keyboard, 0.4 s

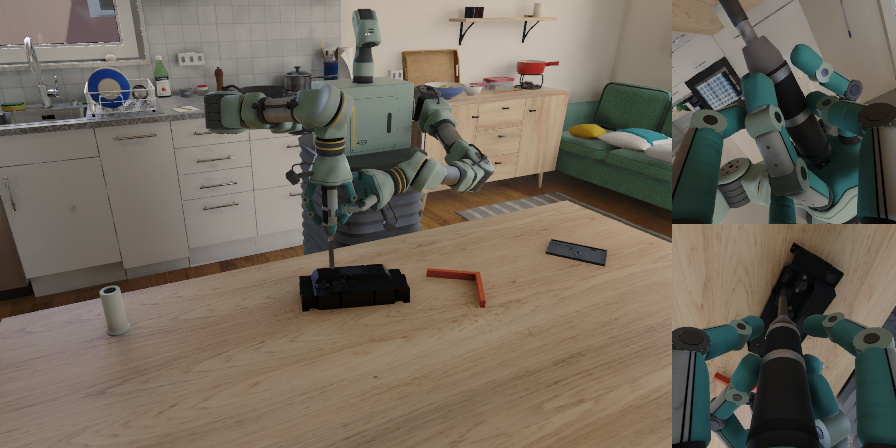R -14 411 933, 0 100 0, -9 0 100, 40, tips 0 -28 146, 25 14 146, -24 13 146. L -15 378 941, -87 14 -48, 49 1 -87, 23, tips 0 29 146, 10 -10 142, -11 -10 143. Base. Camera 625, 0 41 91, 100 1 0

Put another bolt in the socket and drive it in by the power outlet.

R> a2 s3 k1 j2 z2 thumb 0 -1 1 index 0 1 1 L> x15
